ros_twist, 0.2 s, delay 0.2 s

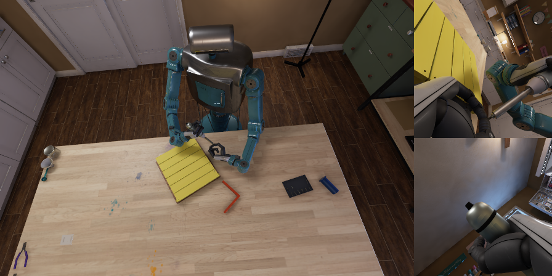R 385 70 268, -87 30 39, 47 74 48, 0, tips 35 63 103, 20 37 69, 6 36 68. L 415 148 107, -66 -73 18, -67 68 31, 0, tips 19 -41 106, 20 -53 107, 6 -45 63. Base. Camera 850 386 1157, -38 -25 -89, -44 90 -6

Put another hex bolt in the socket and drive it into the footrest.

right_twist: {linear: {x: 0.000, y: 0.000, z: 0.000}, angular: {x: 0.00, y: 0.00, z: 0.00}}
right_gripper: {position: 0.000}
right_thumb: {thumb_x: 0.000, thumb_y: 0.000, thumb_z: 0.000}
right_index: {index_x: 0.000, index_y: 0.000, index_z: 0.000}
right_middle: {middle_x: 0.000, middle_y: 0.000, middle_z: 0.000}
left_twist: {linear: {x: -0.003, y: -0.010, z: -0.001}, angular: {x: 0.00, y: 0.00, z: 0.00}}
left_gripper: {position: 0.000}
left_thumb: {thumb_x: 0.000, thumb_y: 0.000, thumb_z: 0.000}
left_index: {index_x: 0.000, index_y: 0.000, index_z: 0.000}
left_middle: {middle_x: 0.000, middle_y: 0.000, middle_z: 0.000}
cmd_vel: {linear: {x: 0.000, y: 0.000}, angular: {z: 0.00}}
